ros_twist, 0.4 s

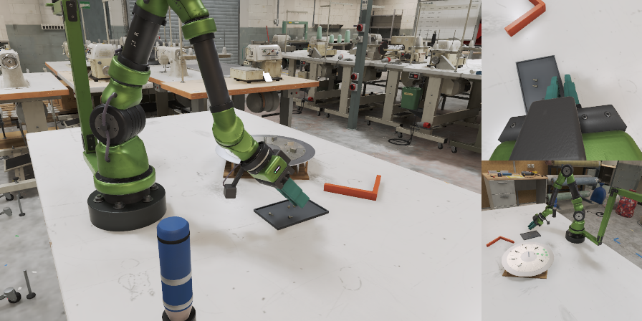R 306 -235 55, 63 -30 -71, -15 -95 27, 13. Camera -172 -743 401, 51 79 -35, 84 -54 1

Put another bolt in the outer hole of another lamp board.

twist: {linear: {x: -0.021, y: 0.024, z: -0.016}, angular: {x: 0.43, y: -0.37, z: 0.18}}
gripper: {position: 0.013}
